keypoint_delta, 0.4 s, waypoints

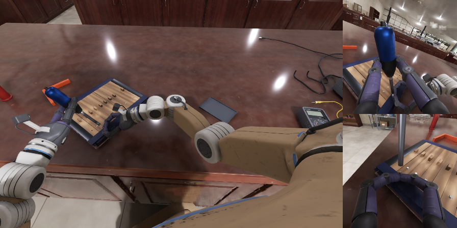R -270 502 344, -91 40 -10, -11 0 99, 0, tips 0 -6 129, 0 6 130. L -303 343 334, 9 0 100, 91 -41 -8, 24, tips 0 -6 151, 0 -47 156. Base. Head -28 50. Camera 538, 0 77 64, 100 0 0

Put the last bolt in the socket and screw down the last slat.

R500506500500500501500500501t500501500i500495496 L500507500487506501513494498t502447454i498574482
